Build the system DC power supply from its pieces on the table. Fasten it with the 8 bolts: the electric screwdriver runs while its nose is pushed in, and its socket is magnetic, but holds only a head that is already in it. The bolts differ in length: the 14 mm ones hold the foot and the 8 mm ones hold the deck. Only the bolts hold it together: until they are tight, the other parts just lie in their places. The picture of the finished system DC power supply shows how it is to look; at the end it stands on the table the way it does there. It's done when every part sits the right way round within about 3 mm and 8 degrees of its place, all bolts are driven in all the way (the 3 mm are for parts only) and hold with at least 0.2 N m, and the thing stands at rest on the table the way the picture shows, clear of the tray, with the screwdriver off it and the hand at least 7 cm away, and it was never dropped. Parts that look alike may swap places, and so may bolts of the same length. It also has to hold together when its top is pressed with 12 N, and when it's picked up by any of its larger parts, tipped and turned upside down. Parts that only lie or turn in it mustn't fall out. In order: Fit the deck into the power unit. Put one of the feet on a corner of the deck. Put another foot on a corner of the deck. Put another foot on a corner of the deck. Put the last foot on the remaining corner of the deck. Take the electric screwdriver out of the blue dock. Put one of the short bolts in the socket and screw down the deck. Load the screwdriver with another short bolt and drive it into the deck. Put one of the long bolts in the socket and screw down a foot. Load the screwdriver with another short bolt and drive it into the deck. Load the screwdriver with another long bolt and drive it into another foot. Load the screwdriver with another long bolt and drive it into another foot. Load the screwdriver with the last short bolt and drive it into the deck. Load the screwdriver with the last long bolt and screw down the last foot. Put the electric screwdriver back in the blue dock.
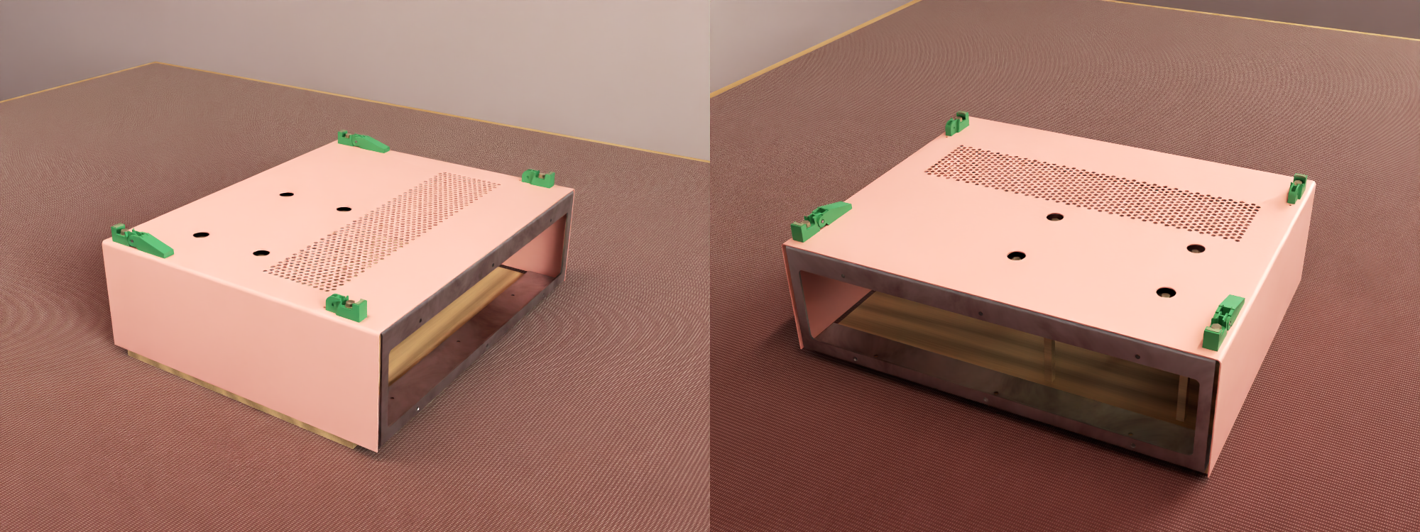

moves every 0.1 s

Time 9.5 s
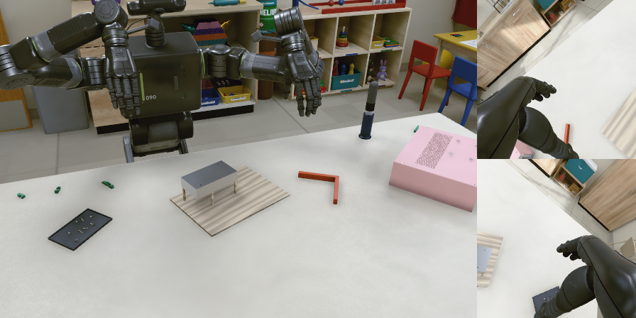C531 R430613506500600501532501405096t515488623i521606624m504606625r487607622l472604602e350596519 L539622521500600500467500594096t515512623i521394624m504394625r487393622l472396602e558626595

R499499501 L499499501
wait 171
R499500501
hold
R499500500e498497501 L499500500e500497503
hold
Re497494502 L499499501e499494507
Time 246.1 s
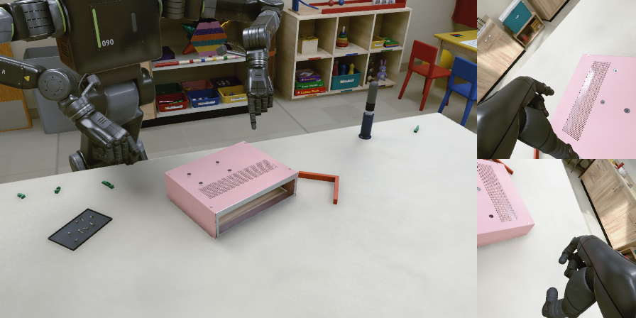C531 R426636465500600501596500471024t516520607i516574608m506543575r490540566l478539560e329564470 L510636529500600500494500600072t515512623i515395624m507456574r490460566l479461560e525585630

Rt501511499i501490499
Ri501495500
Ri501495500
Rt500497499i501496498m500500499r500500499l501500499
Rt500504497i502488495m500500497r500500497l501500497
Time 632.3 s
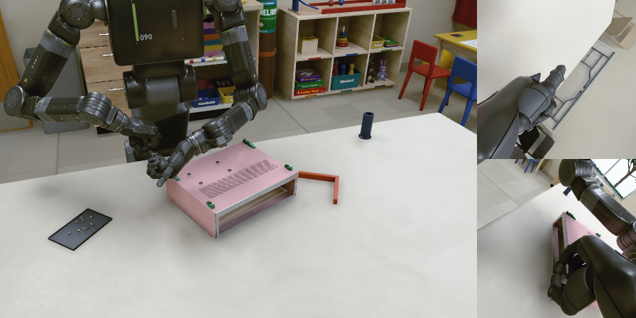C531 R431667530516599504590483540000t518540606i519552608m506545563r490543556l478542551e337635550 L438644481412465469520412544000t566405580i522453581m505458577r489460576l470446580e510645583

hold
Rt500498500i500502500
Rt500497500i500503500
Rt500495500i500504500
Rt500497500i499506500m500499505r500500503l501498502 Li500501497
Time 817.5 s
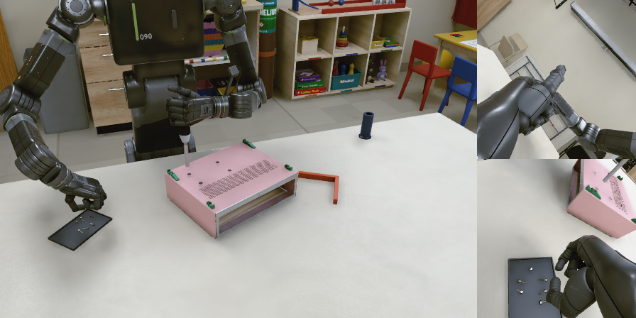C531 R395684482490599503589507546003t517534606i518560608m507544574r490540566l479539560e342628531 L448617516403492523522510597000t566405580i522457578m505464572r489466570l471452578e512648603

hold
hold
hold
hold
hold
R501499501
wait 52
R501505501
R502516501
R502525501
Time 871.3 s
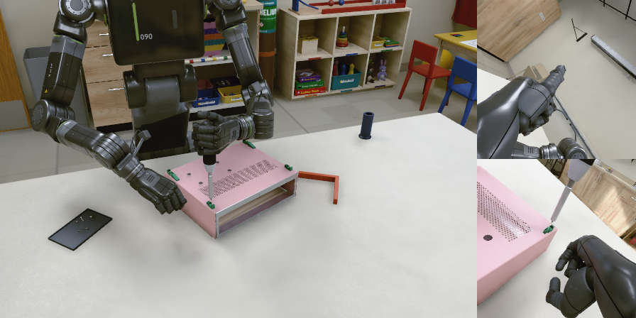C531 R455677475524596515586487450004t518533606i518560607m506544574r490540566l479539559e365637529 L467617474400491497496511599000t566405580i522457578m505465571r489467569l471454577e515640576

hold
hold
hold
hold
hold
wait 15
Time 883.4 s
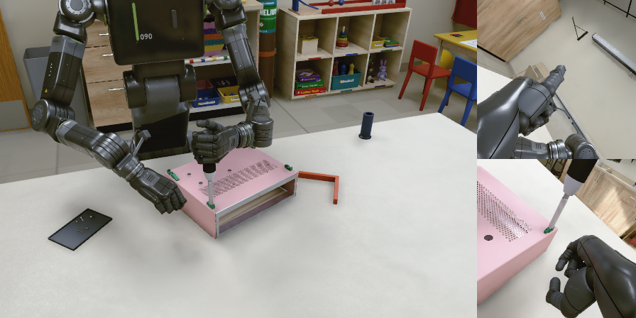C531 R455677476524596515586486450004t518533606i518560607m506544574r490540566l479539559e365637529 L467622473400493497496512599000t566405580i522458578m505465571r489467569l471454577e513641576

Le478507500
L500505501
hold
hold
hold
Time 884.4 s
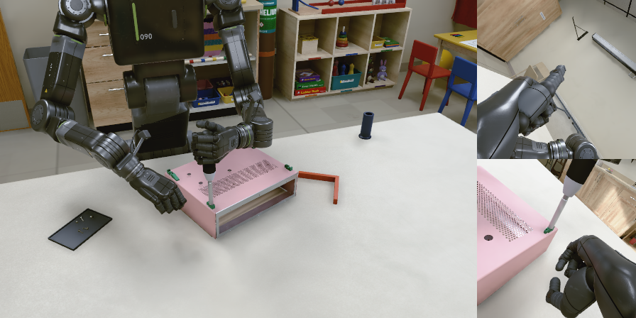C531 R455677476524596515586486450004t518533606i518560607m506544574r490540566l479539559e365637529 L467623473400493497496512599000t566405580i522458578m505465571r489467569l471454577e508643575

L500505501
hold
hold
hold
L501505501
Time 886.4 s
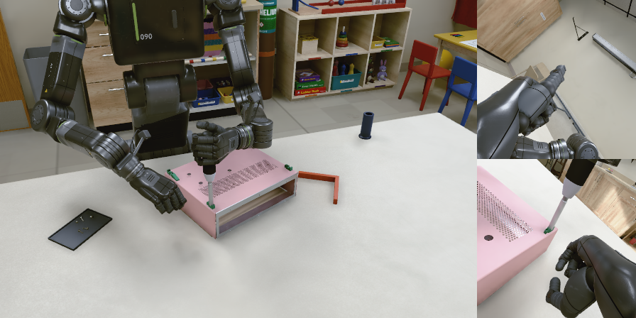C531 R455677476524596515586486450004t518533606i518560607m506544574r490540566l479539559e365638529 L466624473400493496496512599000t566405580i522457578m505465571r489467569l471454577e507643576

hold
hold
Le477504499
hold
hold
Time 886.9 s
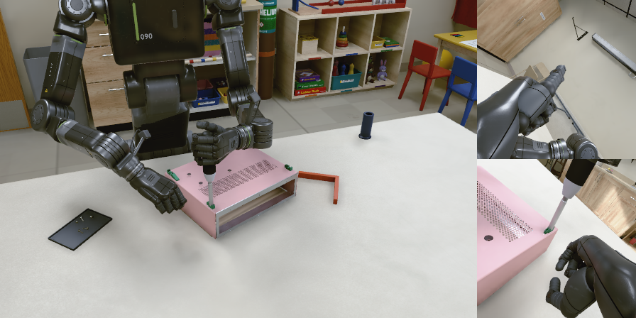C531 R455677476524596515586486450004t518533606i518560607m506544574r490540566l479539559e365637529 L466624473400493497496512599000t566405580i522458578m505465571r489467569l471454577e502643575

hold
L501506501
L501505501
hold
hold
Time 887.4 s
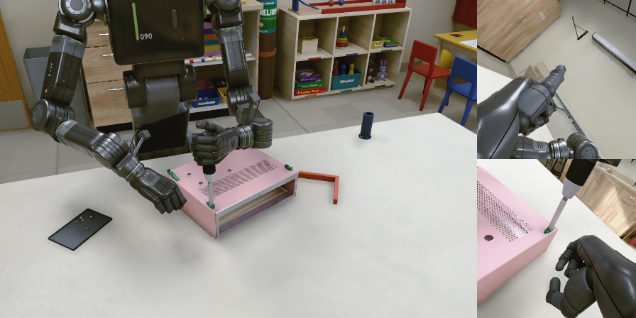C531 R455677476524596515586486450004t518533606i518560607m506544574r490540566l479539559e365637529 L466624473400493497496512599000t566405580i522458578m505465571r489467569l471454577e502643575

hold
hold
hold
hold
hold
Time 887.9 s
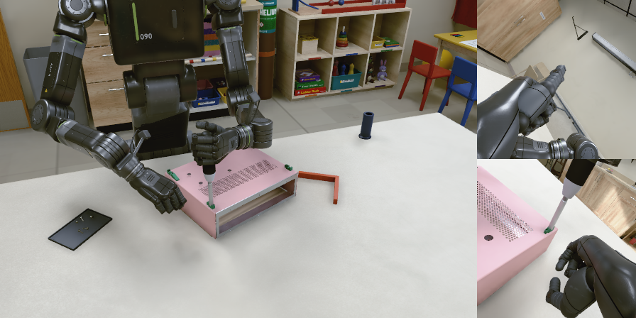C531 R455677476524596515586486450004t518533606i518560607m506544574r490540566l479539559e365637529 L466624473400493497496512599000t566405580i522458578m505465571r489467569l471454577e502643575

hold
hold
hold
hold
hold
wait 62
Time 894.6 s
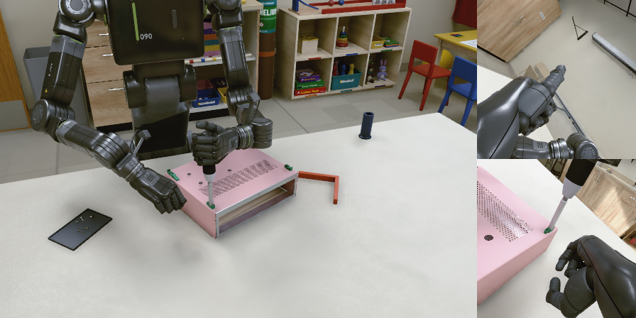C531 R455677476524596515586486450004t518533606i518560607m506544574r490540566l479539559e365637529 L466624473400493497496512599000t566405580i522458578m505465571r489467569l471454577e502643575

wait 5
R499501502499498501500 L501503501
R497504505499494503500 L501498501e504500502
R493507508498489505500 L500491501e510499502
R490509510497485507500 L500484501e515497501
R488509512496482508500 L500478501500500502500e518495500
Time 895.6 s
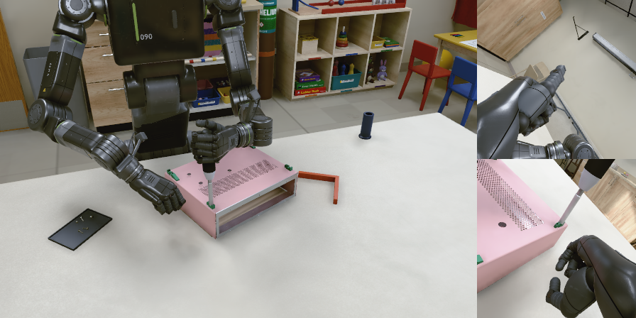C531 R452680478516598515592491463004t518533606i518560607m506544574r490540566l479539559e363636528 L466621473400492497496511599000t566405580i522458578m505465571r489467569l471454576e506643575

R487508513496481508500 L500478502e521493499
R484509512497481507500 L500484502e517494499
R483509509497481507500
R482508508498481506500
R481508509498480506500
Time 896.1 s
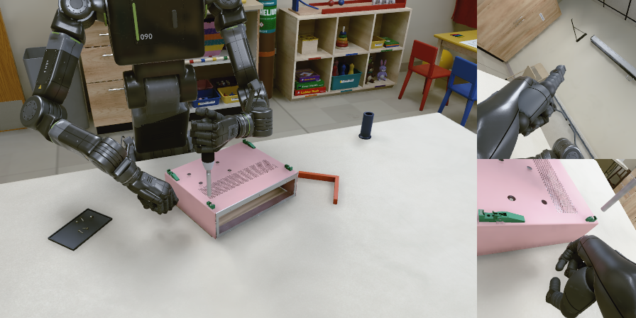C531 R443685482499599511600502496004t518533606i518560607m506544574r490540566l479539559e361632524 L466615473400491497496511599000t566405580i522458578m505465571r489467569l471454576e512641575

R479507508499480505500
R480506508499480505500
R478506507499480505500
R477506506500480504500
R476504506501480503500
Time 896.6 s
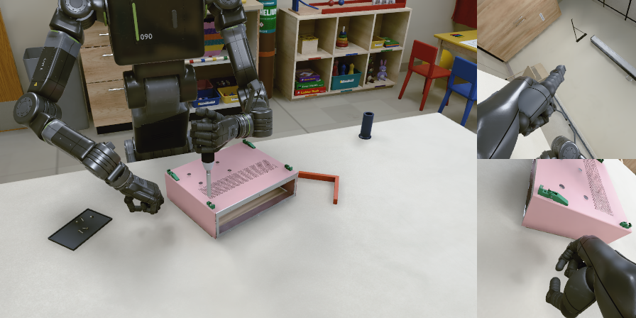C531 R432688485487599506594510531004t518533606i518560607m506544574r490540566l479539559e359629521 L466615473400491497496511599000t566405580i522458578m505465571r489467569l471454576e512641575

R476503507501480502500
R474501506501480501500
R473500506502480501500
R473499506503480500500
R473498505504480499500
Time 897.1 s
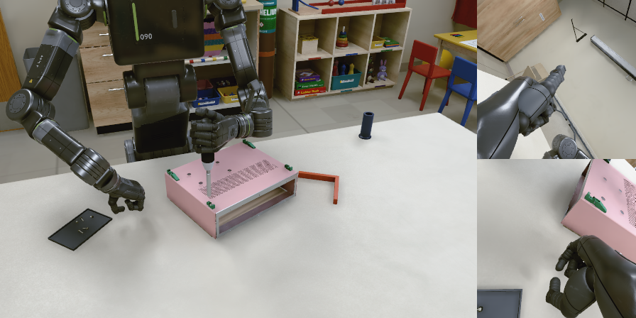C531 R418690487484599504577510563004t518533606i518560607m506544574r490540566l479539559e356626519 L466615473400491497496511599000t566405580i522458578m505465571r489467569l471454576e512641575

R472497504505480498500
R473495504505481497500
R472495504505481496500
R471494505506482495500
R472492505507482494500
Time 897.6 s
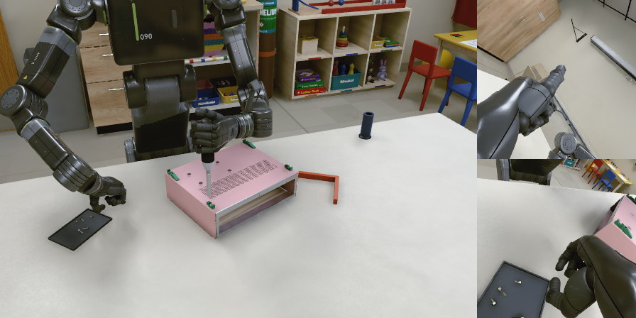C531 R404688488489599508552499586004t518533606i518560607m506544574r490540566l479539559e352623518 L466615473400491497496511599000t566405580i522458578m505465571r489467569l471454576e512641575

R472490503507483493500
R476490502506485493500
R481492502505489494500
R488494502503493496500
R495497502
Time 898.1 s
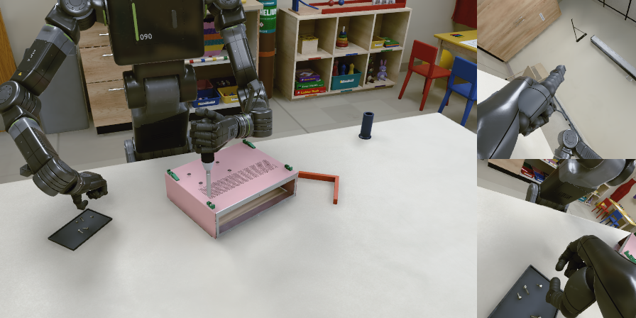C531 R394684489497599516530486594004t518533606i518560607m506544574r490540566l479539559e349620517 L466615473400491497496511599000t566405580i522458578m505465571r489467569l471454576e512641575

hold
R500499501
hold
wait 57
R501505502500501500500
R501516502501504500500
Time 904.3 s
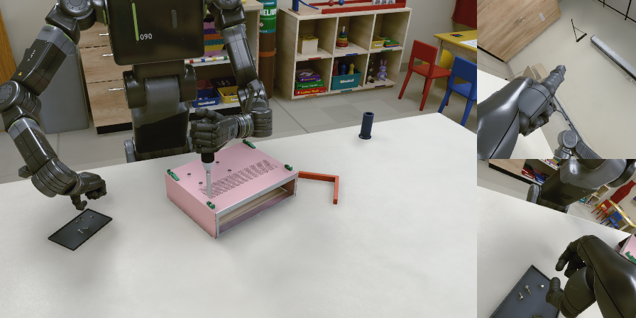C531 R393686489497599516530486594004t518533606i518560607m506544574r490540566l479539559e349620517 L466615473400491497496511599000t566405580i522458578m505465571r489467569l471454576e512641575

R501525502501506500500
R501529501500507500500
R500525501499505500500
R500519502
R500511501
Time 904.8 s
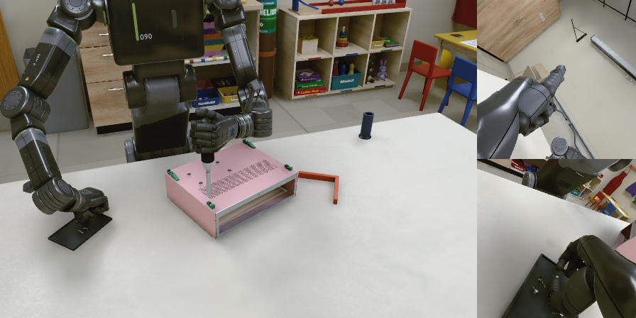C531 R393699490499599517538485591004t518533606i518560607m506544574r490540566l479539559e353624518 L466615473400491497496511599000t566405580i522458578m505465571r489467569l471454576e512641575

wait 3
Rt500499501
hold
Rt499499502
hold
Rt499502501i500497500
Rt500504501i501496501
Ri501496501
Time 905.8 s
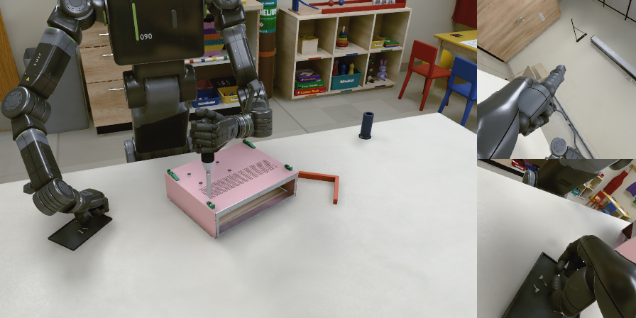C531 R393699489499599516538485591000t518537606i519558608m506544574r490540566l479539559e354624518 L466615473400491497496511599000t566405580i522458578m505465571r489467569l471454576e512641575

Ri500495500
Rt500501500i500495499
Rt500501500i501495499
Rt500502500
Rt500503500i500498500
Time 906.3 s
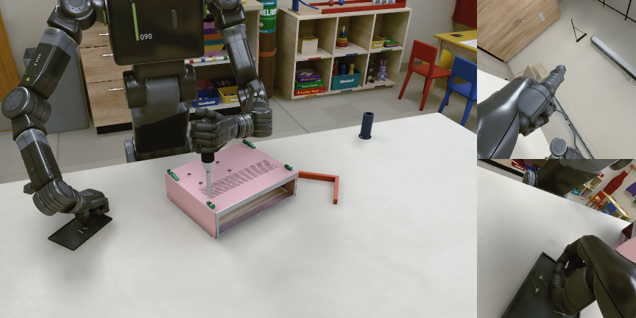C531 R393699490499599516538485591000t518539606i520552608m506543574r490540566l479539559e354625518 L466615473400491497496511599000t566405580i522458578m505465571r489467569l471454576e512641575

Rt500500499
Rt500501498i500497498m500500497r500500498l500501498
Rr500500497l501500497
Rt501503499i501497498m500500497
Rm500500497r500500497l501500498
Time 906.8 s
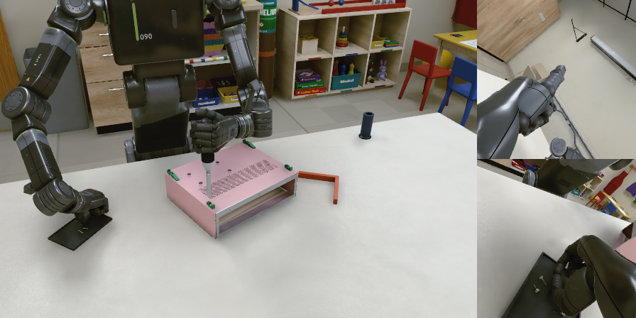C531 R393699490499599516538485591000t518539606i519552607m506544571r490540563l479539556e354625518 L466615473400491497496511599000t566405580i522458578m505465571r489467569l471454576e512641575

Rm500500497r500500497l500501498e504507505
Rt500503499m500500497
R500499501498500501500t500502499i500498499m500500497r500501498
R500498500494500503500
R499499499492499504500m500501500
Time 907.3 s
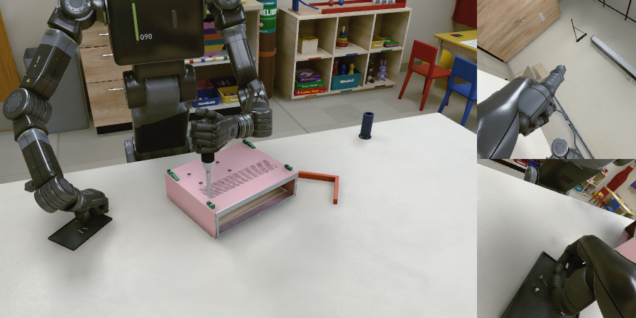C531 R393699489496599511538491592000t518539606i519552608m506544567r490541560l479540555e353626520 L466615473400491497496511599000t566405580i522458578m505465571r489467569l471454576e512641575

R499501498492499503500m500500501r500501501
R500501499495500502500m500500502l500500501
Rt500501500i500499500
Rm500500502r500500501
Rl500500501
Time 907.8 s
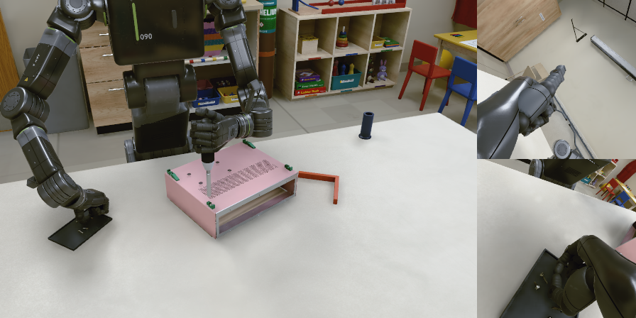C531 R393699488494600506538497593000t518539606i519552608m506544569r490541561l479540556e351626521 L466615473400491497496511599000t566405580i522458578m505465571r489467569l471454576e512641575

R500497501499500499500
R500493501
R500489502498500497500r500500501
R500487501497500495500i500498499
R500490501497500495500
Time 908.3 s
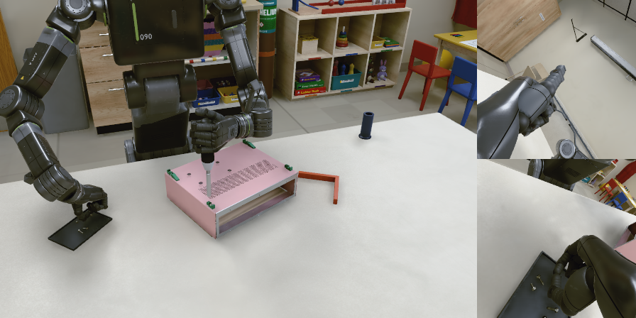C531 R393695488499600502538499593000t518539606i519552608m506544570r490541563l478540556e348625523 L466615473400491497496511599000t566405580i522458578m505465571r489467569l471454576e512641575

R500494501
hold
hold
hold
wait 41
L497496502501501499500e505498499
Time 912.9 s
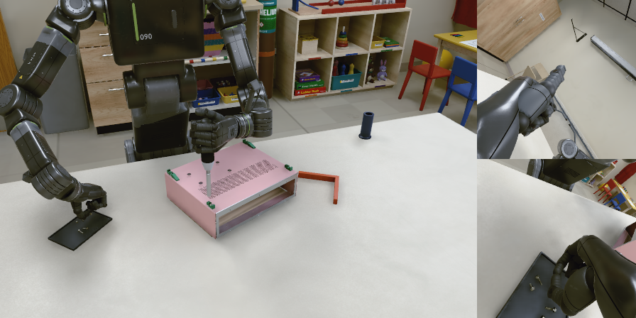C531 R393695488500600502538498593000t518539606i519552608m506544570r490541563l478540556e346625523 L466615473400491497496511599000t566405580i522458578m505465571r489467569l471454576e512641575

L488490503504503499500e515492496
L476484504508506498500
L465479505512508497500e518484485
L458478507515510496500
L456480510516510496500
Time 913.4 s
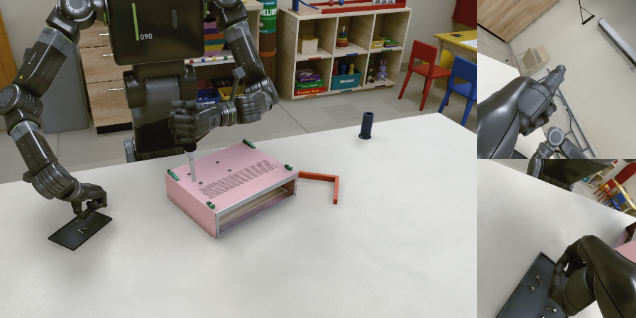C531 R393695488500600502538498593000t518539606i519552608m506544570r490541563l478540556e346625523 L452608475400493507507495600000t566405580i522458578m505465571r489467569l471454576e519635569

L457486512517509495500
L459494514517508494500
L461503516517508493500
L464515518517508492500
R501495502500501500500 L467525518517506491500
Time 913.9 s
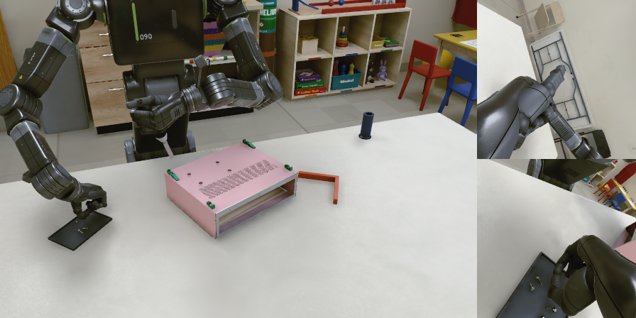C531 R393695488500600502538498593000t518539606i519552608m506544570r490541563l478540556e346625523 L431608482402498521520464591000t566405580i522458578m505465571r489467569l471454576e519628560

R503483505500504499500 L470534519516505491500
R505470509500507497500 L474540520515504491500
R506457514500511495500 L479546520513503491500
R508450518500513494500 L482548520512503491500e494505503
R509446519500514494500 L485550518511502491500
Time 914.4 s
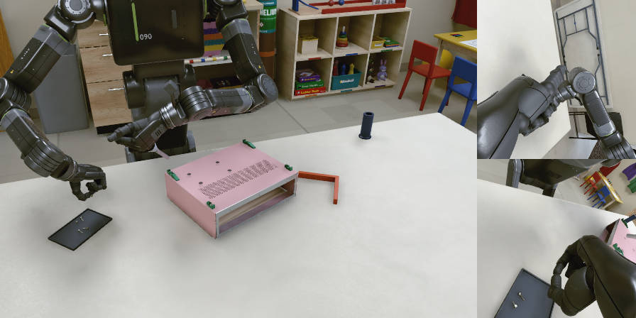C531 R395679493506600501550496586000t518539606i519552608m506544570r490541563l478540556e336621528 L418630492404505528519439577000t566405580i522458578m505465571r489467569l471454576e515631561

R509446519500514494500 L489552517510501491500
R508447519501514494500 L493552517509501491500
R508447521501515493500 L495551516508501491500
R508446521501515493500 L495550515508500492500
R507446521500514493500 L495546514507500492500
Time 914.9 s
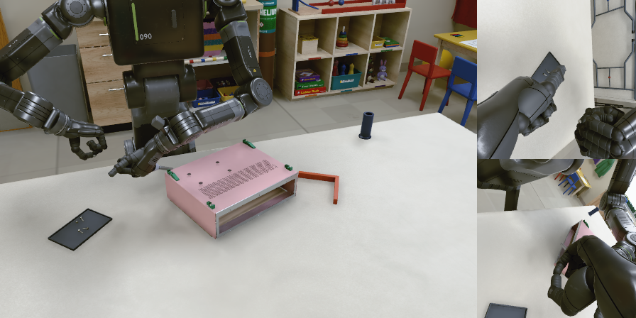C531 R399652503517599498570490571000t518539606i519552608m506544570r490541563l478540556e321611536 L414658500406513531511425566000t566405580i522458578m505465571r489467569l471454576e511635565

R507445519500514493500e473465513 L497537511505500494500
R508454517500514494500 L498526507503500495500
R514484512501512495500 L500513504
R519516507501509496500 L500502501501500498500
R520539502
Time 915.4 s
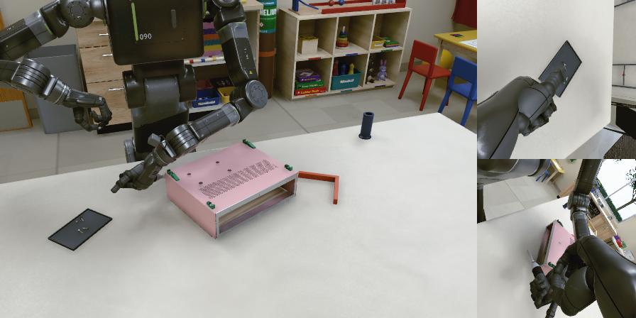C531 R405639510525597494582483555000t518539606i519552608m506544570r490541563l478540556e314602541 L412670503407517532507421562000t566405580i522458578m505465571r489467569l471454577e508637566

R516544499t500502499 L501498500
R512539498
R509526499
R505513500
hold
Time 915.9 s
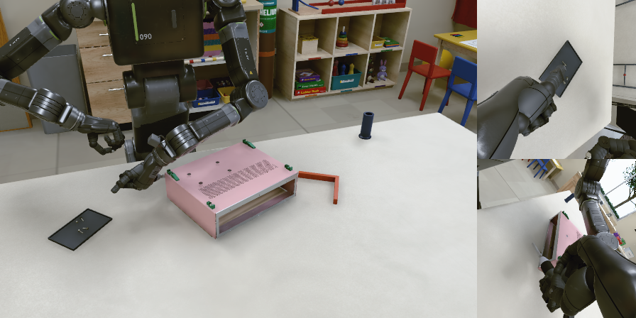C531 R410656510525597494582482554000t518539606i519552608m506544570r490541563l478540556e319613542 L412670503407517532507421561000t566405580i522458578m505465571r489467569l471454576e508637566

hold
hold
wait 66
L501497499501499500500
L502491494501496503500
L504484489502493506500e503500501
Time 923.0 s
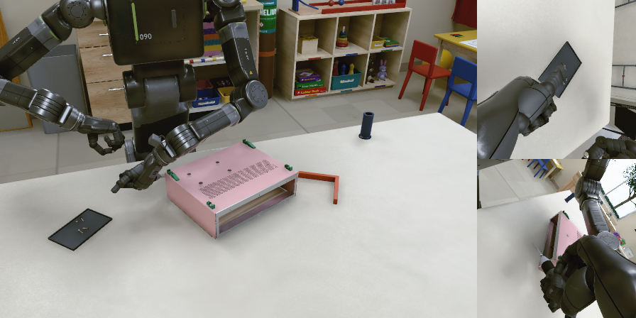C531 R410656510525597494582482554000t518539606i519552608m506544570r490541563l478540556e319613542 L412669502406515530507421561000t566405580i522458578m505465571r489467569l471454577e508637566

L507477483504490510500
L509472480505487512500
L511470478505486513500
L514469476505486514500
L517469476505487514500
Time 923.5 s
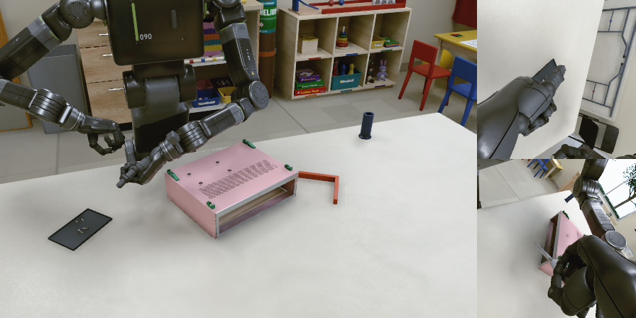C531 R410656510525597494582482554000t518539606i519552608m506544570r490541563l478540556e319613542 L417654491401493509512419557000t566405580i522458578m505465571r489467569l471454576e509639569

L519470477506487514500
L521472478506487514500
L522472477505486515500e501502505
L524472478505486515500
L526473479506487515500
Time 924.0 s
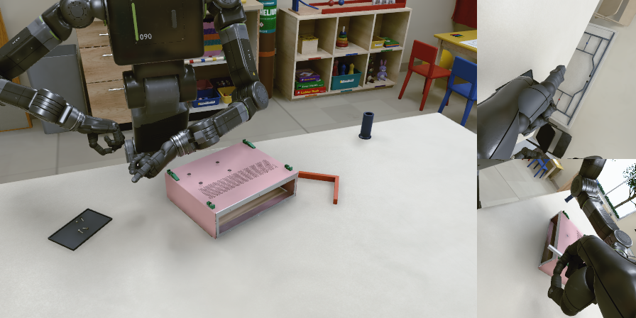C531 R410656510525597494582482554000t518539606i519552608m506544570r490541563l478540556e319613542 L428639478407467484520418554000t566405580i522458578m505465571r489467569l471454576e510640571

L528474480506488515500
R501501501500501500500 L527475481505488514500
R503508502500504501500 L523479485504491511500
R505516503501507502500 L517485490503493508500
R507524506502511503500 L509491495
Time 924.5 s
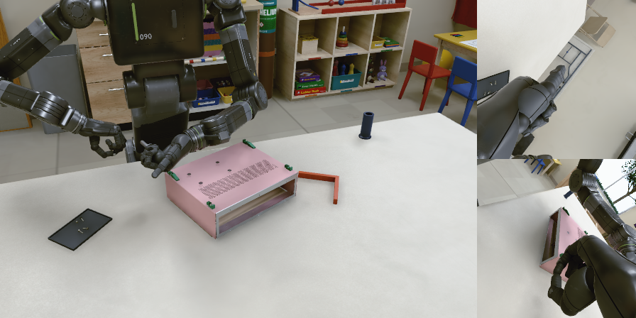C531 R411659510524597493585483549000t518539606i519552608m506544570r490541563l478540556e319614543 L440628468420450466529419552000t566405580i522458578m505465571r489467569l471454576e509641573

R508530506502514504500 L503496499501499502500
R510535507502516504500
R511537506502516505500
R510535506502515505500
R509532505501514504500
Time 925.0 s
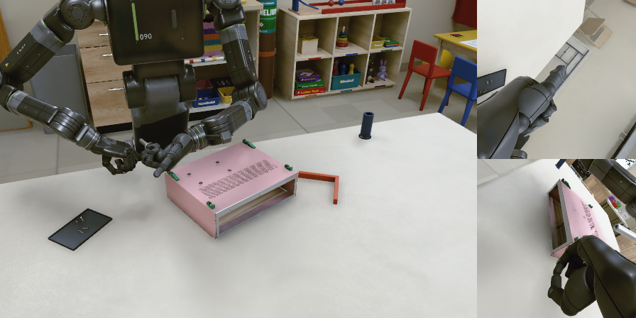C531 R415677513514599493596488525000t518539606i519552608m506544570r490541563l478540556e323622549 L441627468422449465530420552000t566405580i522458578m505465571r489467569l471454576e509641573

R507524503501511503500
R506516503501507502500
R503508502500504501500
L501499501
hold
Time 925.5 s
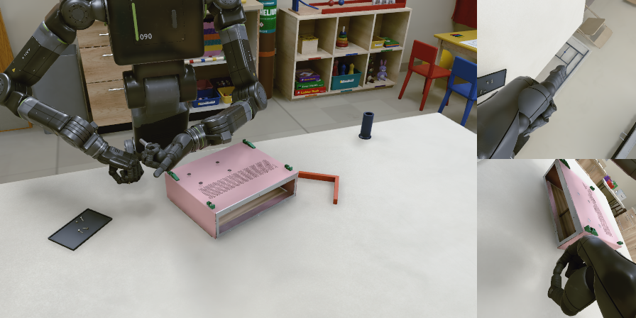C531 R417685514510599493599491513000t518539606i519552608m506544570r490541563l478540556e326627553 L441627468422449465530420552000t566405580i522458578m505465571r489467569l471454576e509641573

hold
R501499500
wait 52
R501497501500499500500t500503499i501497499
R500488502501497498500t500505498i501496498m500500498r499500498l500500499
R498478503503494495500t500505497m500500497r499500497l500501498
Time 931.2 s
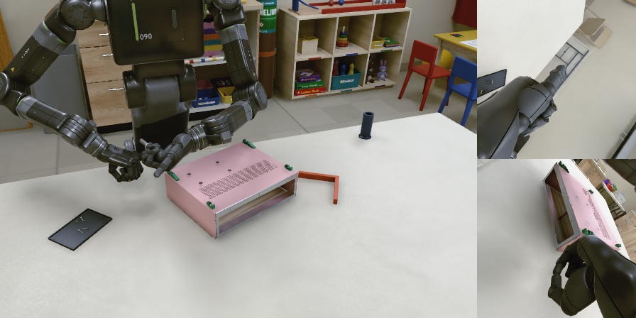C531 R417682515512599494598489515000t517539606i520551608m506544569r490541562l478540556e325626552 L441627468422449465530420552000t566405580i522458578m505465571r489467569l471454576e509641573

R496469503504491492500i500495497
R495464503505489490500i501495497m500500497r500501497l501501498
R496460504505488490500t501505497m500500497l501501498
R496459504505488489500m500500497r500501497l500501498
R498461503505488489500m500501498l500500498
